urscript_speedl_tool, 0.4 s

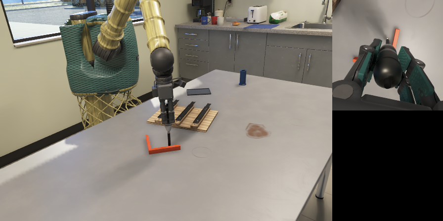R -22 465 946, 3 100 2, 6 2 -100, 33. Base. Camera 1374, -3 42 91, 100 6 0

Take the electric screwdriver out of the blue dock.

speedl(in_tool([0.000, 0.000, 0.000, 0.00, 0.00, 0.00]), a=5)
rq_move(203)
set_base([0.000, 0.000, 0.000])
